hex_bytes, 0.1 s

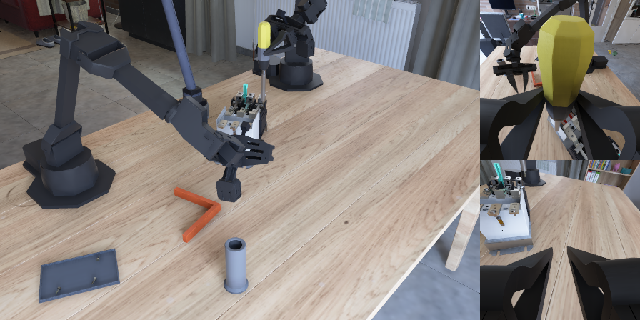R 40 543 882, 47 52 71, 87 -16 -46, 18. L 56 365 1076, -70 48 -53, -60 1 80, 30. Camera 664, 0 54 84, 100 1 0

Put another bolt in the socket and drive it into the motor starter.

75379C74181B75F7D0BA27D68788377A280181CB55
